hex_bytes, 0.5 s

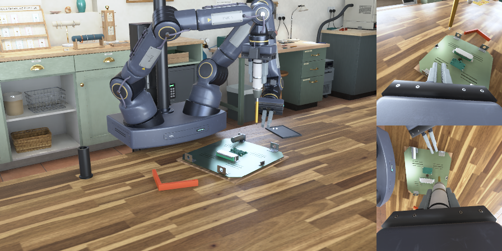R 238 300 1436, 0 100 1, 83 0 -56, 35. L 292 500 1545, -26 53 -81, -96 -4 29, 10. Base. Camera 614, -1 31 95, 100 2 0

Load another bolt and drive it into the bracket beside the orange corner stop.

5E66AAA177EF806AAEFFF5047AA3FB8C83F7704E8E800800800
